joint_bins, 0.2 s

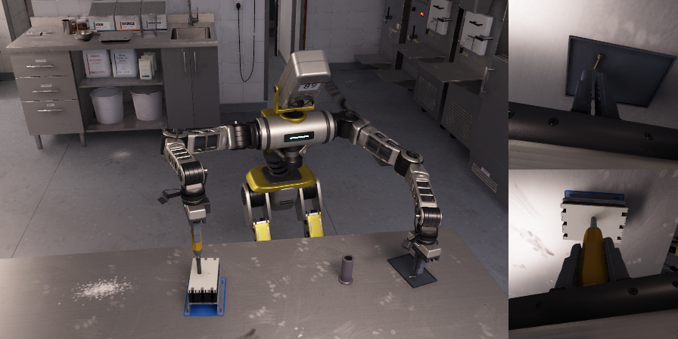R joints 118 60 -110 68 -79 99 95, 485 -453 1007, 0 -1 -100, -100 -4 0, 28. L joints 77 28 -81 50 -100 85 -66, 589 261 801, 0 -1 -100, -100 -5 0, 7. Torso joints 343. Base. Camera 1625 -582 1864, -84 23 -49, 26 97 0

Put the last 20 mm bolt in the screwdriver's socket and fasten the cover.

136 124 132 127 129 139 132 0 125 128 126 131 127 124 111 19 128 128 128 128
